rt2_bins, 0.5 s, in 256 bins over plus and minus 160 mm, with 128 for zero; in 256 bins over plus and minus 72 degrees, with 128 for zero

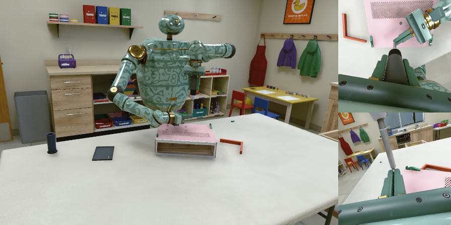R 446 -53 160, -3 100 -6, 100 3 0, 2. L 444 -41 322, 1 0 -100, -71 -70 -1, 33. Base. Camera 1581 -816 600, -84 46 -30, 47 88 4

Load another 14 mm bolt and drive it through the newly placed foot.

0 128 128 128 128 128 128 246 127 128 131 128 128 128 255 128 128 128
